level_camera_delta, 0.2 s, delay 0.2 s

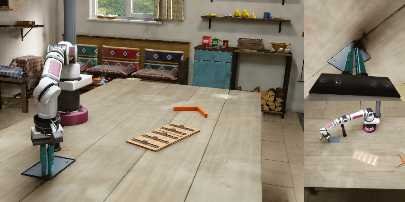R -283 465 958, -6 99 13, -89 0 -46, 6. Camera 1242, 1 25 97, 100 -4 0

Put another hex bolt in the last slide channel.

R499500503500468500497
